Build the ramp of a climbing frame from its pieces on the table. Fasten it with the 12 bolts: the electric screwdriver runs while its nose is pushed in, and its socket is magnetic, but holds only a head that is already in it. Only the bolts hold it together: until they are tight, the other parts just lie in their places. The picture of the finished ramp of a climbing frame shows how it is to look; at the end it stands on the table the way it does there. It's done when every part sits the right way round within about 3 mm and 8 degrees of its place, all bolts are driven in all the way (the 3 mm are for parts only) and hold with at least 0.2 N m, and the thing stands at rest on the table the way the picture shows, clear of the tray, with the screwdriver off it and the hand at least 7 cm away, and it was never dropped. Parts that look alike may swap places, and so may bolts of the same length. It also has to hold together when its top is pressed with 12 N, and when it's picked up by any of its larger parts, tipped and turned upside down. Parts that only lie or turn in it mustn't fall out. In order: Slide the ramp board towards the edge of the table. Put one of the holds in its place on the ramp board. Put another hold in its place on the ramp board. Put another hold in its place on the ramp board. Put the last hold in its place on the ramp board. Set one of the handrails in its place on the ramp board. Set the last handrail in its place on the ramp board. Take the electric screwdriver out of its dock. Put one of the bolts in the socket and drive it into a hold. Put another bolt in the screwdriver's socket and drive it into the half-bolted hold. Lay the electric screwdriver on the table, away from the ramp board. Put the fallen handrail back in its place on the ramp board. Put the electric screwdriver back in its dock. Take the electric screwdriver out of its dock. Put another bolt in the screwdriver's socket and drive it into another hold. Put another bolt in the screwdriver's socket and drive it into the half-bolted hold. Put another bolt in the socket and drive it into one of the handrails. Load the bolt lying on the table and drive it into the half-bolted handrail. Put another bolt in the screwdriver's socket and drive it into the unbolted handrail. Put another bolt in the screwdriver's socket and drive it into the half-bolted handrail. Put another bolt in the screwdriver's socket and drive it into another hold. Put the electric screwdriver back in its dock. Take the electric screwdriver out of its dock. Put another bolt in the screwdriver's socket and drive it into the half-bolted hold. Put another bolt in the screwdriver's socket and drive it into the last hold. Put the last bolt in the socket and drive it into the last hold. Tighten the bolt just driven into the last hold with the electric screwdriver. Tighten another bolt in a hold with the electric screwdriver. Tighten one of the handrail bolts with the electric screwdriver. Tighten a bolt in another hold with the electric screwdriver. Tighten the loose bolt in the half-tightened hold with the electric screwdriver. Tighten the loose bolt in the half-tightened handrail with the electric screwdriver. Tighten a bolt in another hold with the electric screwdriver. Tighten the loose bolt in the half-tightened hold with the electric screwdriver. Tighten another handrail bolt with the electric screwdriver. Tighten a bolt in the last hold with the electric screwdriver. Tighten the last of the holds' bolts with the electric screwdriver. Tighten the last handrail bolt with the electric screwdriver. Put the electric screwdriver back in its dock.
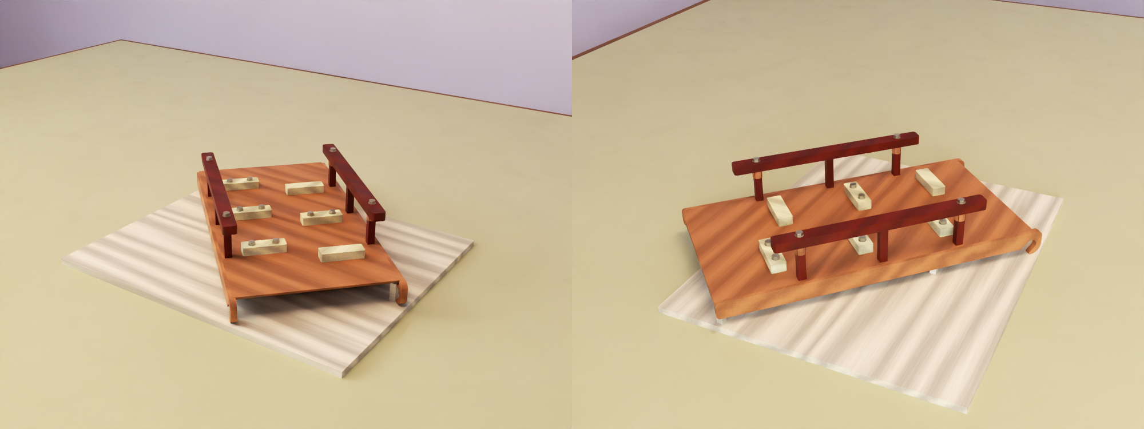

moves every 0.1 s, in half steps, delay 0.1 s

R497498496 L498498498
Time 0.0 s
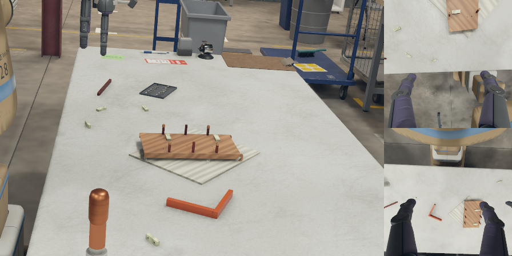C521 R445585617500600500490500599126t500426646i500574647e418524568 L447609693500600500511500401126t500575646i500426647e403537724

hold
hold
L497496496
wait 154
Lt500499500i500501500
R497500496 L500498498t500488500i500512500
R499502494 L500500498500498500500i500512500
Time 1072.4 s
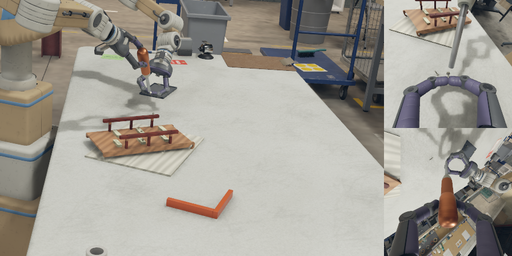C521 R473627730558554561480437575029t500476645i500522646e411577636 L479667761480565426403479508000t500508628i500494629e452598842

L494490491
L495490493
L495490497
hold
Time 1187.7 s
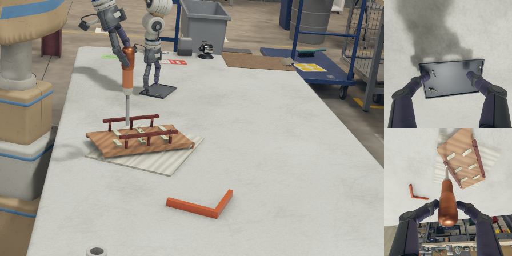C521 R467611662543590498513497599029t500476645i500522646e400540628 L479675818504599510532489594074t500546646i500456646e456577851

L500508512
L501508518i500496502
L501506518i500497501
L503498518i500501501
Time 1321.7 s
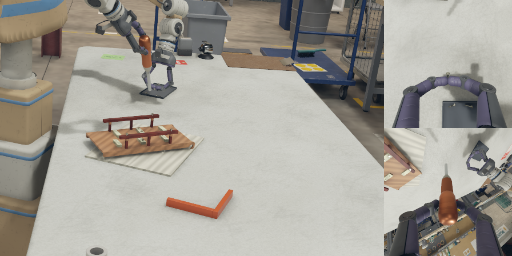C521 R474614718555569546490450586029t500476645i500522646e413553636 L483671784484591461404494527000t500507628i500494629e456586843

R486520525526492487500 L492492428459474520500
R489534527520494490500 L492500434461482518500
R497534527515496491500 L495496444466488515500
R501532526 L494496458476494511500t500494497
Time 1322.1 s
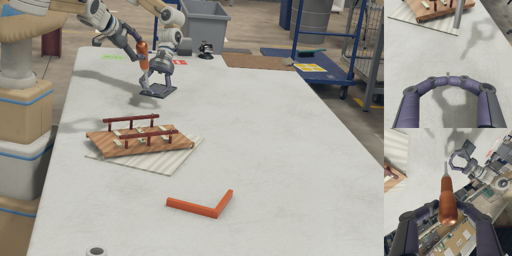C521 R472620724558554561481437575029t500476645i500522646e409567631 L481670767482572433402483508000t500507628i500494629e453593843

R503526524 L496496476487496507500
R499516516502500500500 L496498491494498501500
R498506509
R496500503
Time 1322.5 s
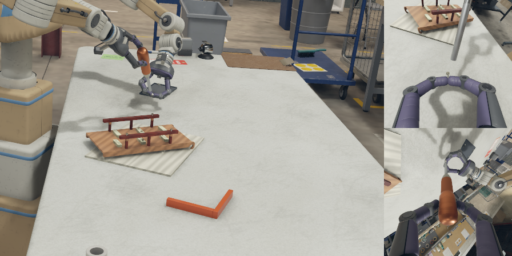C521 R473625728558552562479436574029t500476645i500522646e410574634 L481670763480565427403479507000t500507628i500494629e453597840

hold
hold
hold
hold
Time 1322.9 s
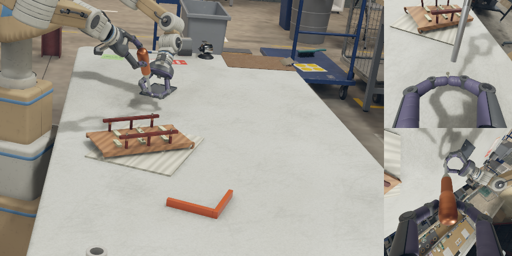C521 R473626729558552562480435574029t500476645i500522646e410574634 L481670763481565427402479508000t500507628i500494629e452597840

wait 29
Li500511492
hold
hold
hold
hold
hold
hold
hold
hold
hold
hold
hold
hold
hold
hold
hold
hold
hold
Lt500495497
hold
hold
hold
hold
hold
hold
hold
hold
hold
hold
hold
hold
hold
hold
hold
hold
hold
hold
hold
hold
L495492497
L495488493
L492484489
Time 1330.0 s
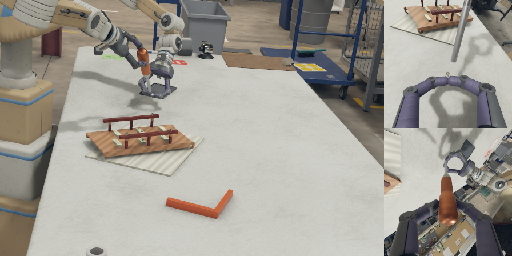C521 R473626729558552562479435574029t500476645i500522646e410574634 L481669762481565427402479508000t500507628i500494629e452597840

L491482485
L491482485
L492486489498500500500
L495488493
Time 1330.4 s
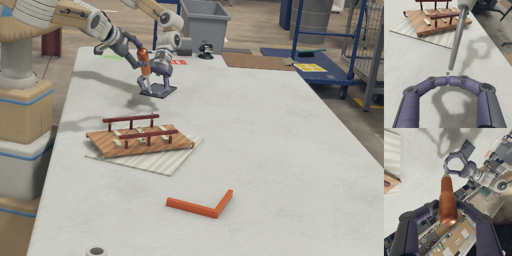C521 R473626729558552562479435574029t500476645i500522646e410574634 L480667760481565427402479508000t500507628i500494629e452596840

L495490495
L497490496
Ri500466483
hold
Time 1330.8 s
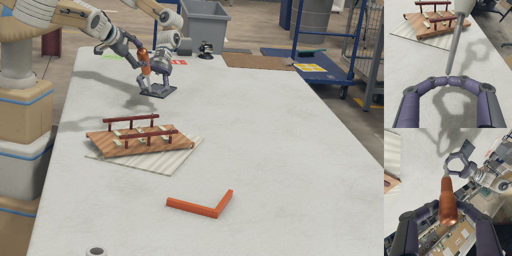C521 R473625729558552562479435574029t500476645i500522646e410574634 L479665759480565426402479508000t500507628i500494629e452596841

hold
hold
hold
L496496499
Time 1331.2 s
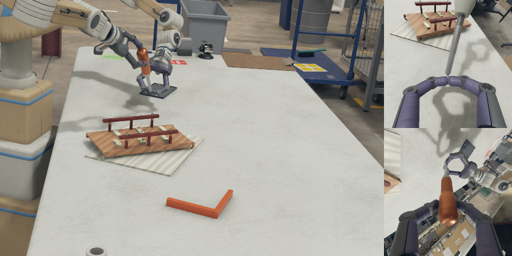C521 R473625728558552562479435574029t500476645i500522646e410574634 L479665759480564426402479508000t500507628i500494629e452596841

hold
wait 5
L498496498499502496500t500495498
L498496498499506492500
L498496500498512488500
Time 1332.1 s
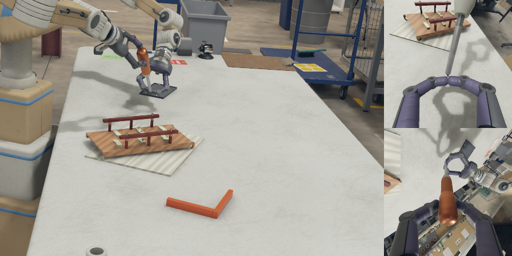C521 R473625728558552562479435574029t500476645i500522646e410574634 L479665759481564426402480508000t500507628i500494629e452596841

L498496500497514484500
L498498500497514482500
L498498498497514482500
L498498498495514483500
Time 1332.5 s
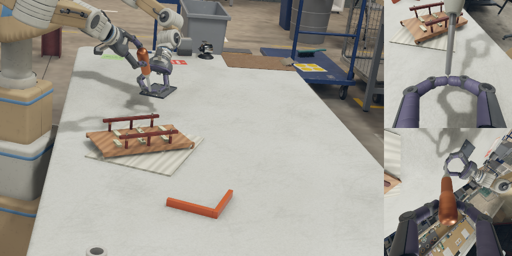C521 R473626728558552562479435574029t500476645i500522646e410574634 L479665759480565426402489516000t500507628i500494629e453596841

L498496498495512487500
R498496500 L498496500499508492500
hold
hold
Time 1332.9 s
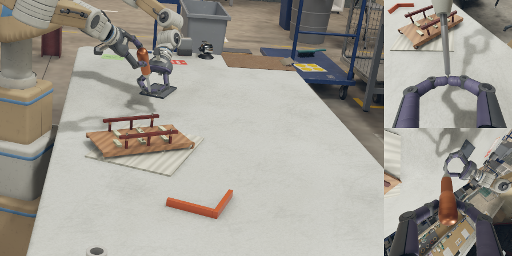C521 R473626729558552562479435574029t500476645i500522646e410574634 L480665759480564426403500525000t500507628i500494629e453595841

hold
hold
hold
hold
Li500511491
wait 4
L498496498
R498496500502502502500 L498494498
R498494500503506506500
R500494500502512512500
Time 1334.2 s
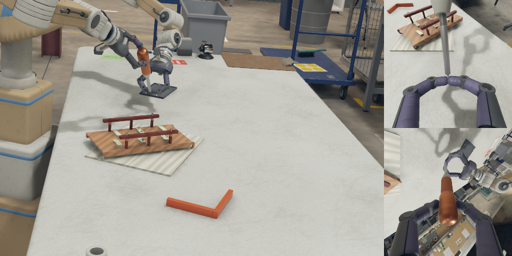C521 R473625729559552562481435573029t500476645i500522646e410574635 L480665759480565426403500526000t500507628i500494629e453595841

R502494502504520524500
R502496502506528533500 L496496499
R502496502507530537500
R504496499507532537500t500523491 L496494499t500496498i500510492
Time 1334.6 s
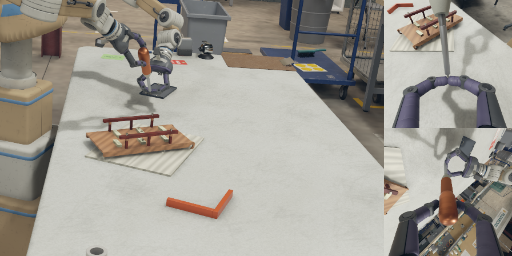C521 R474625729557561555504431572029t500476645i500522646e414571638 L479665759480565426403500526000t500507628i500494629e453595841

R504494499507532537500 Lt500499500i500506495
R502496500507532537500 Lt500501501i500503497
R500498498509532537500
R498496498509534537500 L498496498i500504496
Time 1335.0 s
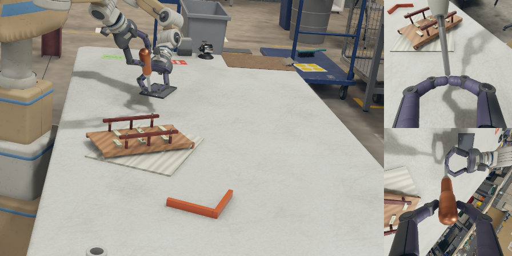C521 R475625728551573546537433564029t500476645i500522646e419565644 L479665759480565426403500526000t500508629i500494629e453595841

R498494498509534537500e518478533 Lt500496498i500503499
R498494498511534535500 L498498498i500503500e503496495
R498496498511534535500 Lt500495497i500504499
R496494501497486486500 L498494498i500506498
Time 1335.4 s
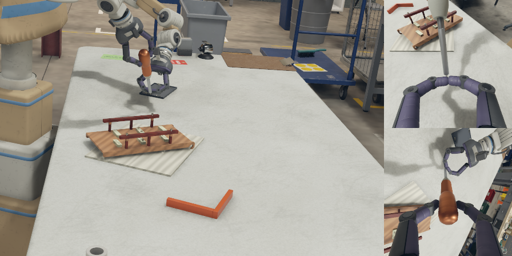C521 R474626728541581541567442547029t500476645i500522646e422562651 L480665758480565426403500526000t500507629i500495628e453596841

R496498499 Lt500495498i500507497
Lt500495497i500508496
Lt500494497i500509495
Lt500493496i500510494
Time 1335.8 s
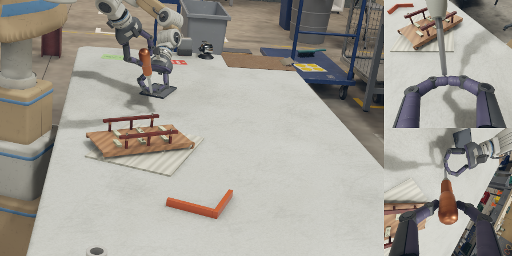C521 R474625728545579543557438554029t500476645i500522646e422562649 L479665758480565426403500526000t500506629i500495629e453595841

hold
R496496499 Lt500492496i500511493
Li500512493
L498498502
L499502504t500492495
L499506506
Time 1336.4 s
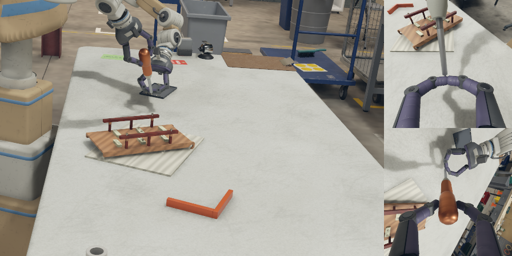C521 R474626728545579543557438554029t500476645i500522646e422562649 L480665759480565426403500526000t500505629i500495630e453595841

L497508507i500513492
L497506507
L499504504
hold
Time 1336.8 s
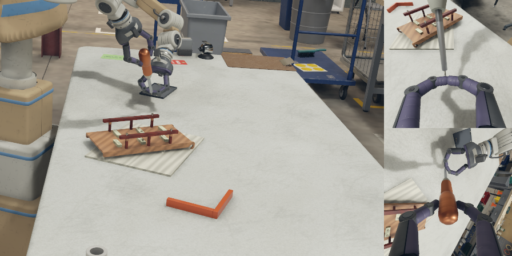C521 R474626728545579543557438554029t500476645i500522646e422562649 L480667760480565426403500526000t500505629i500495630e453595841

hold
hold
hold
hold
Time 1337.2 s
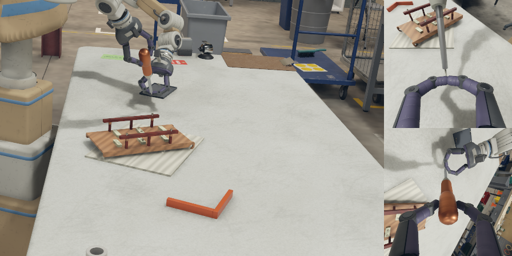C521 R474626728545579543557438554029t500476645i500522646e422562649 L480667760480565426403500526000t500505629i500495630e453595841

hold
hold
hold
hold
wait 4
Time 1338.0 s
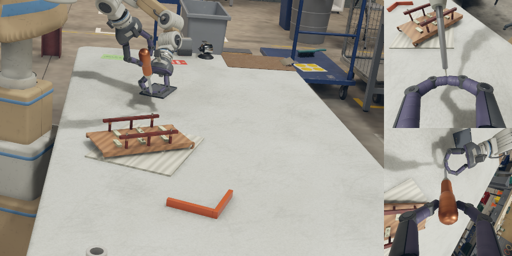C521 R474626728545579543557438554029t500476645i500522646e422562649 L480667760480565426403500526000t500505629i500495630e453595841

hold
hold
hold
hold
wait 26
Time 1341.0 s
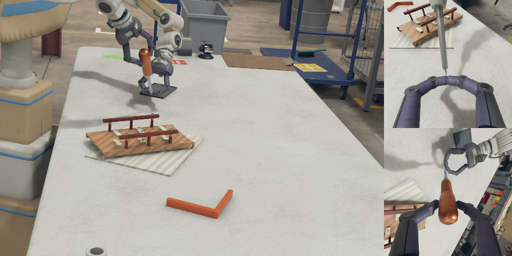C521 R474626728545579543557438554029t500476645i500522646e422562649 L480667760480565426403500526000t500505629i500495630e453595841

hold
hold
hold
hold
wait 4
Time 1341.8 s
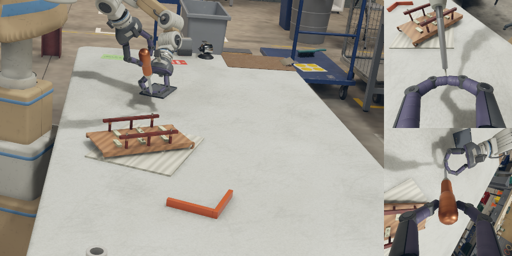C521 R474626728545579543557438554029t500476645i500522646e422562649 L480667760480565426403500526000t500505629i500495630e453595841

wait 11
L496496501t500495496i500509494
L497492505t500503499i500500498
R495494497 L500488510t500510501i500492500
R495490493 L501484516t500510502i500490501
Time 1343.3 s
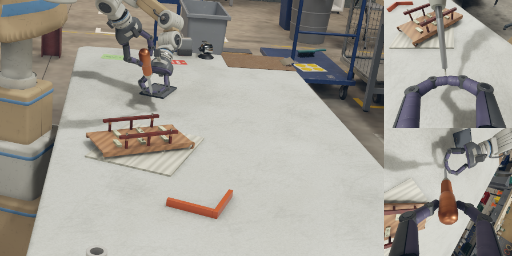C521 R474626728545579543557438554029t500476645i500522646e422562649 L480667761480565426403500526000t500506629i500495629e453595841

R491476483498500498500 L502478522t500507501
R489464472 L503474526
R482454461491496496500 L502478522
R475456452481492495500 L501488518
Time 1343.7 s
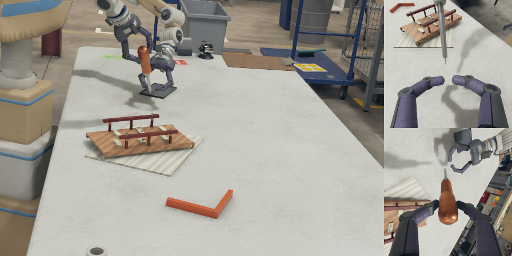C521 R473622725545579542557439555029t500476645i500522646e421559647 L481663765480565426403500526013t500515630i500486630e453593845

R470460449472486493500 L500490533
R470466451470484491500 L503490558t500503500i500497500
R468468451466482492500 L503488583501502496500t500514501i500485500
R468472451466480494500 L504488595502508491500t500519506i500473513
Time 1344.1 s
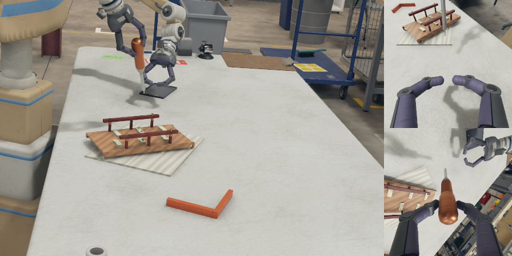C521 R469615717546582533550445567029t500476645i500522646e418550644 L482662771480565426403500526014t500516630i500485630e452590849

R468476451467480496500e484448501 L502488583508518480500t500529515i500465516
R468478449467478498500e480440504 L504488564516530464500t500533513i500467512
R468480451467478498500e479438506 L501488547520542455500t500526508
R469480453467478500500e479440508 L502488542523550451500t500516502i500486501
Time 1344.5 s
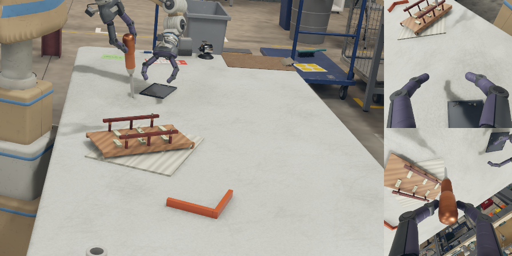C521 R462611705545587518536463586029t500476645i500522646e414539643 L484660790482571432408512537083t500548644i500449646e450585856

R471486457470478502500 L500492541524554455500t500508500
R474488458470478504500e483460507 L500490541524556457500
R476492462474480505500e483462509 L502490540527560458500t500502500
R480496469478482504500 L501490538527560462500
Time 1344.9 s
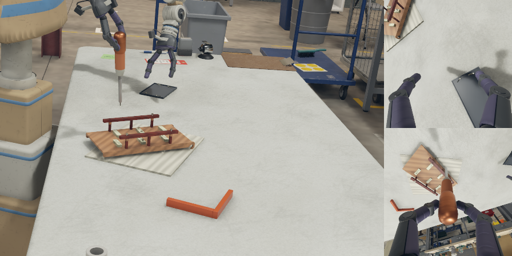C521 R457608696543590506521484596029t500476645i500522646e410529645 L485659800486586451436530571113t500565646i500435647e451577859

R486504480486488503500 L501492538528562466500
R490510488 L502492540531564470500
R493512495 L502494540532566474500
R495508497498500500500 L502494540530564478500
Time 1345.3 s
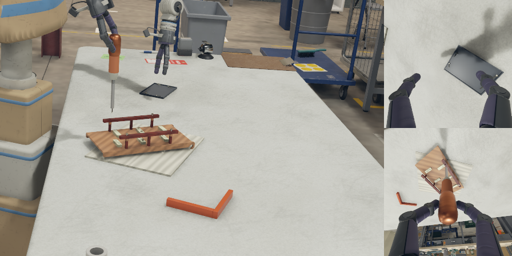C521 R454609692540591500513494599029t500476645i500522646e409526645 L486658809492596473481525595114t500566646i500435647e452571859

R498504498 L498494535530558484500
L500492531526550487500e516476479
L499494518519534492500
R496496499 L498494509511518496500
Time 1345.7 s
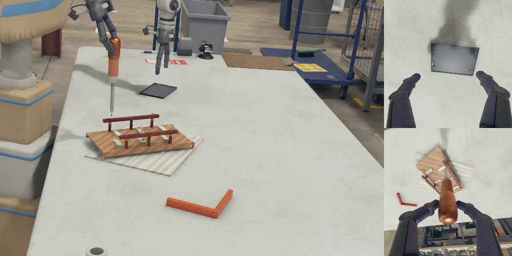C521 R454611691540592499513496599029t500476645i500522646e410527646 L487658817499600495524505597114t500566646i500435647e454568856

hold
L498496498502502500500
hold
hold
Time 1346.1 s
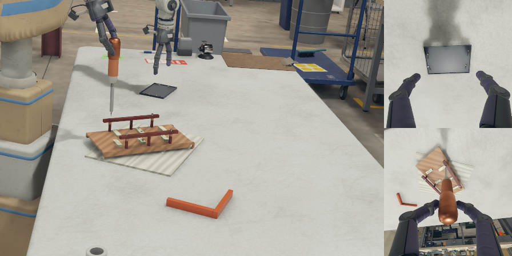C521 R454611691540592499513495599029t500476645i500522646e410527646 L487657818500600500532500595114t500566646i500435647e455566855

hold
hold
hold
hold
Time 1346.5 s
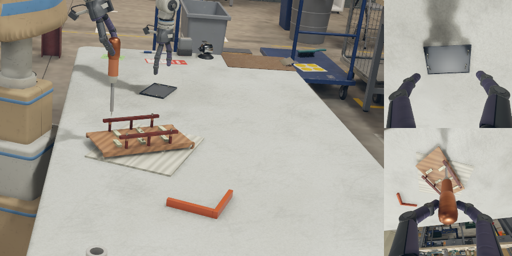C521 R454611691540592499513495599029t500476645i500522646e410527646 L487657818500600500533500595114t500566646i500435647e455566855

hold
hold
hold
hold
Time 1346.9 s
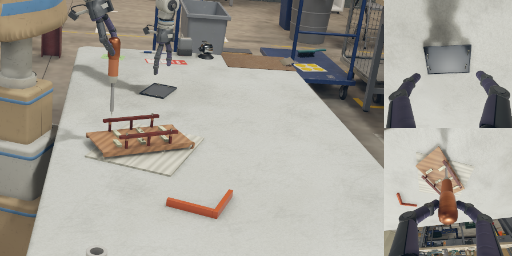C521 R454611691540592499513495599029t500476645i500522646e410527646 L487657818500600500533500595114t500566646i500435647e455566855

hold
hold
hold
hold
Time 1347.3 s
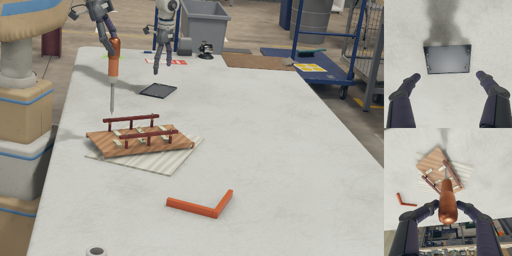C521 R454611691540592499513495599029t500476645i500522646e410527646 L487657818500600500533500595114t500566646i500435647e455566855

hold
hold
hold
hold
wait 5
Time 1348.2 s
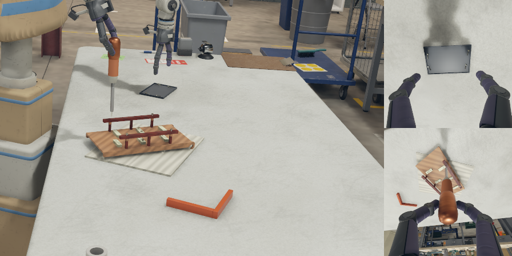C521 R454611691540592499513495599029t500476645i500522646e410527646 L487657818500600500533500595114t500566646i500435647e455566855

hold
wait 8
R496498499
R494500499
R494500499
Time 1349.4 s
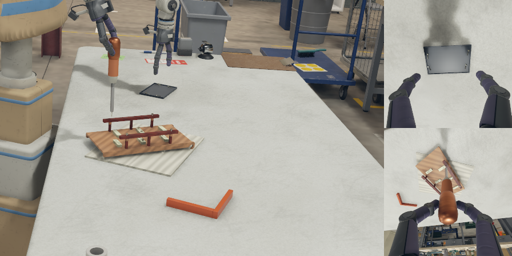C521 R454611691540592499513495599029t500476645i500522646e410527646 L487657818500600500533500595114t500566646i500435647e455566855

R494500501
R494500501
R494500501
R494500499
